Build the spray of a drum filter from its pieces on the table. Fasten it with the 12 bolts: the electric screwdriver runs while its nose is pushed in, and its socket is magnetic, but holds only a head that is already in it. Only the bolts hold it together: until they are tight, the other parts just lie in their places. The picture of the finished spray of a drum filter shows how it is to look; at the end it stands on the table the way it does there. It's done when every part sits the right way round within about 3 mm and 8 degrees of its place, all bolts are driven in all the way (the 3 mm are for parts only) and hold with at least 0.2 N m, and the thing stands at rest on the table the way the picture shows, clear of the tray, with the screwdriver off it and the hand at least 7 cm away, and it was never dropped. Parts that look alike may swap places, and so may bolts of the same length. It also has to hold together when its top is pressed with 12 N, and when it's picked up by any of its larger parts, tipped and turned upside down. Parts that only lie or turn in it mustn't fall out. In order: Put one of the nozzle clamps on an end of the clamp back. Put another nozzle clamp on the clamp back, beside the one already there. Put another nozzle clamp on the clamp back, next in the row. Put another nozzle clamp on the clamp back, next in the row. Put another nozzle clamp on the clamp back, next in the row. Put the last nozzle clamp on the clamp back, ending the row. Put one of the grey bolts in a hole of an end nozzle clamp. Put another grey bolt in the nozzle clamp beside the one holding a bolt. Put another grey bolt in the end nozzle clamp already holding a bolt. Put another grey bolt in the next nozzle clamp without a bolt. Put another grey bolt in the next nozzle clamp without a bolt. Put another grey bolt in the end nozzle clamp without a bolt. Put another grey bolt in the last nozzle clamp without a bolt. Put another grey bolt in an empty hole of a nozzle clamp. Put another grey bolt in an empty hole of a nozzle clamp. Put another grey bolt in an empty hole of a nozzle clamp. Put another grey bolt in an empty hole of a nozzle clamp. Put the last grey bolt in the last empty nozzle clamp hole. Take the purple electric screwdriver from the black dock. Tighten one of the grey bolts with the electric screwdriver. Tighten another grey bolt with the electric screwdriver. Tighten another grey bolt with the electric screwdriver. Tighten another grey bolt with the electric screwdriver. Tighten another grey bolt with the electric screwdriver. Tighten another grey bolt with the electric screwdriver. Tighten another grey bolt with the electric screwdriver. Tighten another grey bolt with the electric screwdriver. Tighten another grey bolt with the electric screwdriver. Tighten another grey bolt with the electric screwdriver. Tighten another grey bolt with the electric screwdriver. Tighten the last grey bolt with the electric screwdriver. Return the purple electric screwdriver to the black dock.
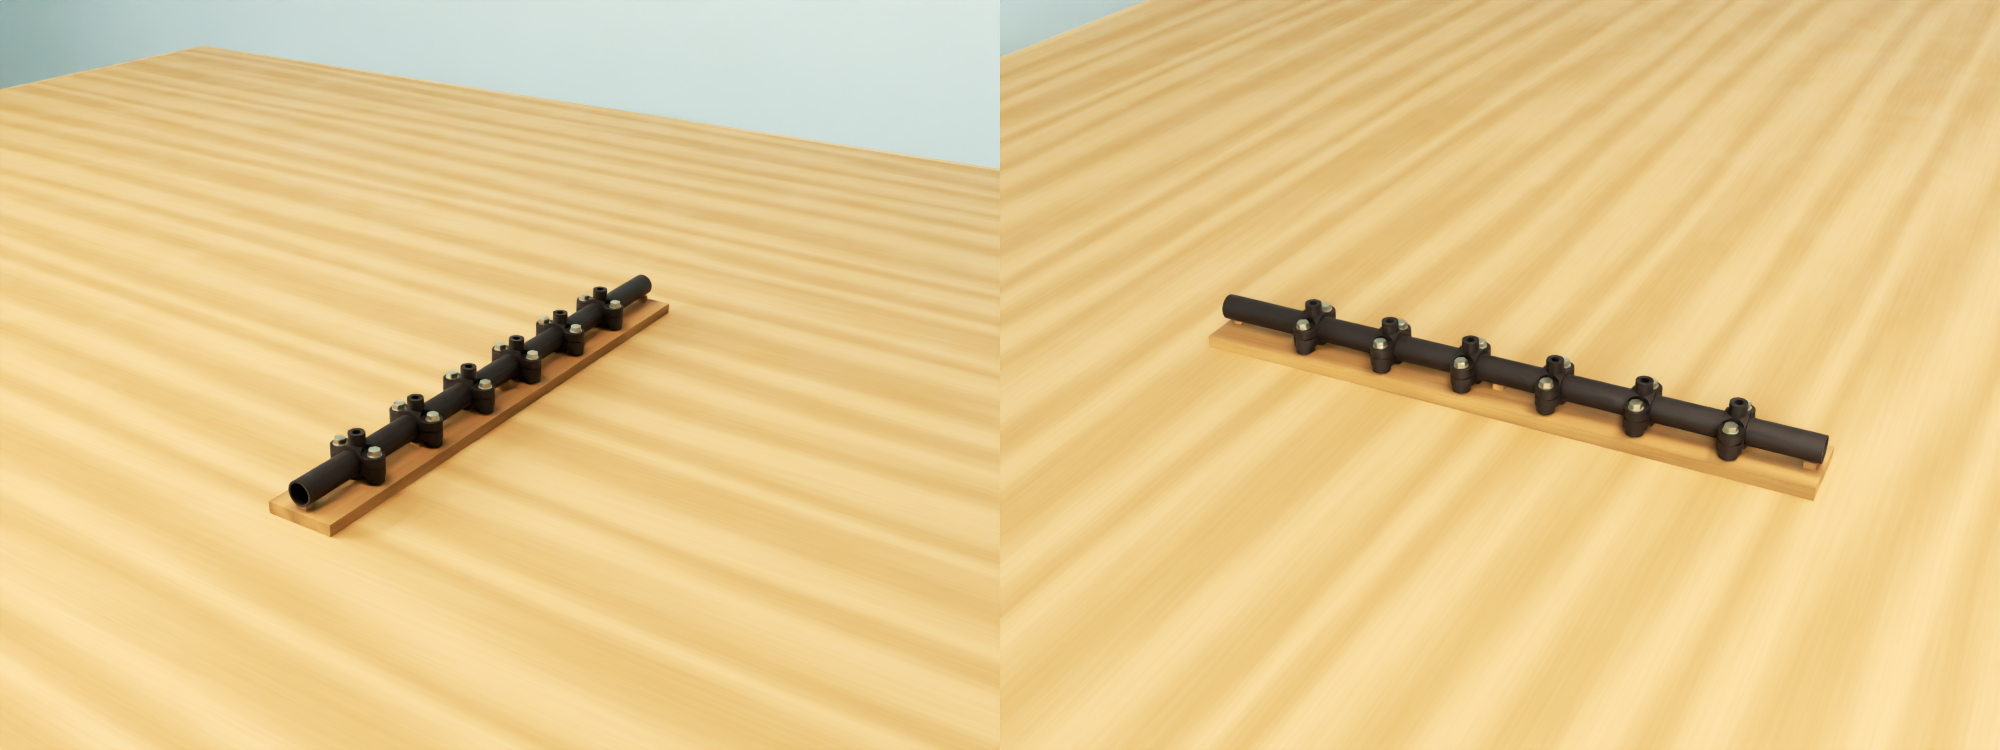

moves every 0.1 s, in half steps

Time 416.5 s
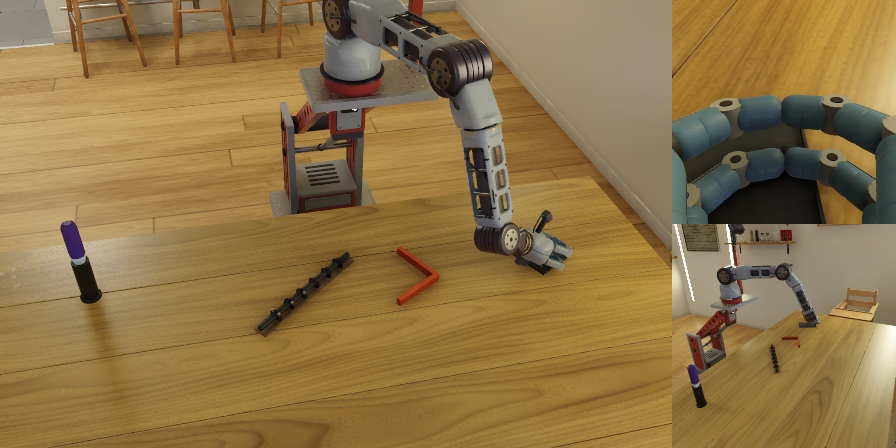C540 R640772555576552539551489415000t518493629i518506629m482507630r482493630e567659573

R500502500500504500500t500502499m500495497
R500500500502518500500
R498500500504530500500
R498500498506536500500
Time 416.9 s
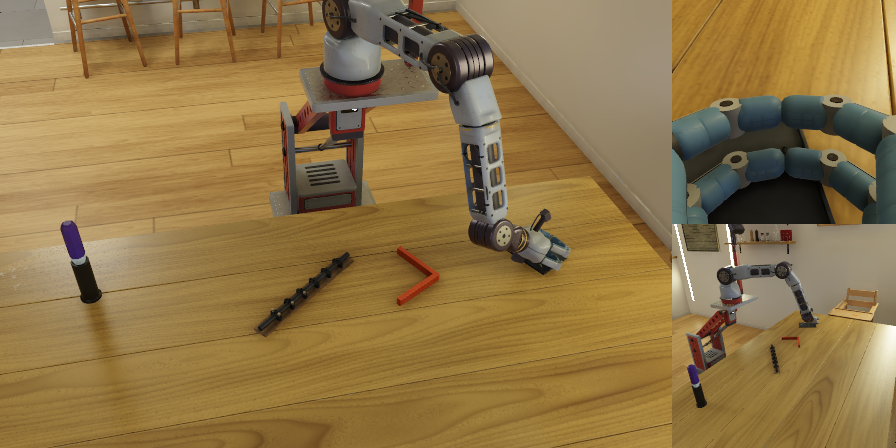C540 R639772555581551529539491408000t518493630i518506629m482507630r482493630e567656573

R498502498506536500500t500502499i500496498m500494497r500505497
R500502500504536502500t500503498i500495497m500493496r500506496
R500502500504538502500i500494497m500492496r500507496
R500502500504538500500t500504498m500492495
